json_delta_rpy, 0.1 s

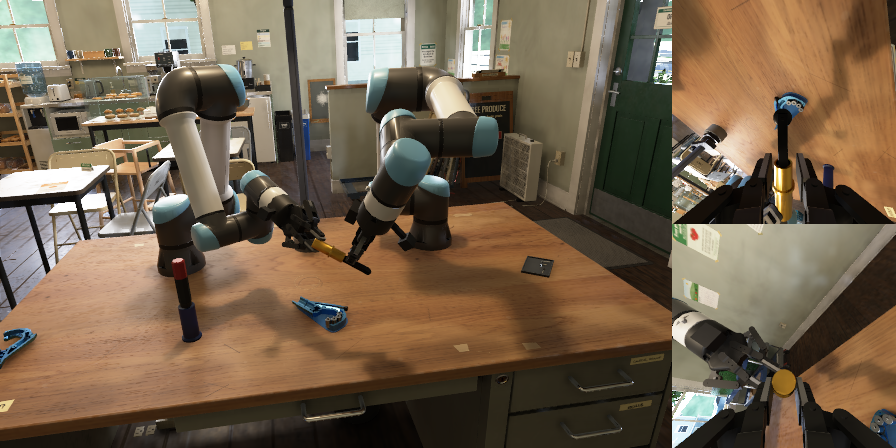R 503 -15 242, 83 47 -28, -2 -49 -87, 23. L 571 71 235, -49 -27 -83, 81 -50 -31, 26. Camera 1472 -83 659, -92 12 -37, 14 99 -4

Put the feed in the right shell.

{"right": {"grip": 0.00}, "left": {"position": {"x": -2.7, "y": -1.0, "z": -4.1}, "rotation": {"roll": 0.0, "pitch": -0.1, "yaw": 0.1}}}
